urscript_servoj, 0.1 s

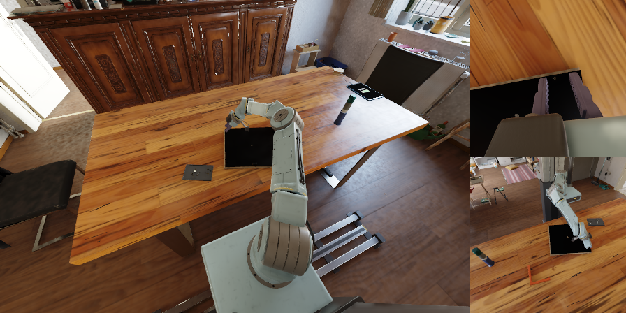R joints 37 78 52 57 -36 63 -97, 744 -101 59, 21 54 -82, 93 -35 0, 32. Torso joints 513. Base. Camera 11 155 736, 59 -25 -77, -39 -92 0
servoj([0.6522, 1.3607, 0.9057, 1.0035, -0.6305, 1.1054, -1.6936])
rq_move(142)
set_torso([0.513])
set_base([0.000, 0.000, 0.0000])

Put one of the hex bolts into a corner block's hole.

servoj([0.6436, 1.3092, 0.8919, 1.0877, -0.6940, 1.0529, -1.5524])
set_torso([0.518])
